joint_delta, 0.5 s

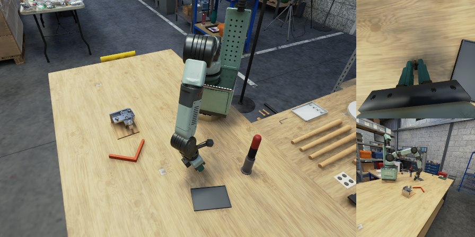R joints -7 62 -3 98 30 41 19, 417 64 21, -30 26 -92, 66 76 0, 17. Camera 1030 166 841, -71 -24 -66, -32 95 1

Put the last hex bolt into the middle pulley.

R585608536323488765491500
